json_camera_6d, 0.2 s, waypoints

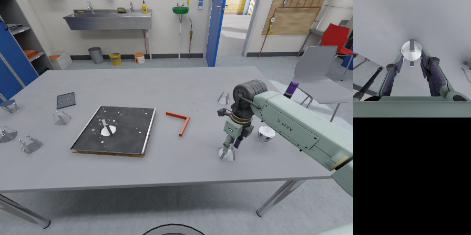R 212 111 612, 1 74 67, 78 -42 46, 43. Base. Camera 556, 0 -74 -67
{"arm": {"position": [0.212, 0.111, 0.612], "rotation": [-0.624, -0.522, 0.581, 0.782, -0.422, 0.459], "gripper": 0.043}, "base": [0.000, 0.000, 0.000]}

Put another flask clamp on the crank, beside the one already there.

{"arm": {"position": [0.208, 0.065, 0.570], "rotation": [-0.617, -0.526, 0.585, 0.787, -0.417, 0.454], "gripper": 0.037}, "base": [0.000, 0.000, 0.000]}
